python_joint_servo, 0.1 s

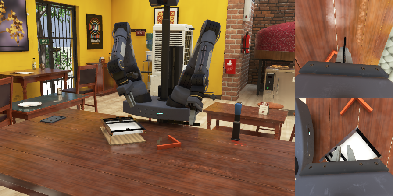R joints -36 40 -21 96 19 61 91, 414 -3 190, -23 32 -92, 97 15 -19, 19. L joints 15 16 -10 127 -37 5 -89, 424 337 133, 47 1 -88, 88 -10 46, 4. Torso joints 506. Base. Camera 1742 725 535, -88 -42 -20, -44 90 2
right.servo_j([-0.628, 0.692, -0.375, 1.682, 0.337, 1.058, 1.593])
right.gripper.move(0.019)
left.servo_j([0.260, 0.276, -0.168, 2.212, -0.649, 0.084, -1.548])
left.gripper.move(0.004)
torso.move(0.506)
base.move(0.000, 0.000, 0.000)

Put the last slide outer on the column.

right.servo_j([-0.609, 0.705, -0.363, 1.646, 0.429, 1.088, 1.681])
left.servo_j([0.076, 0.254, -0.323, 2.286, -0.700, -0.052, -1.571])
left.gripper.move(0.000)
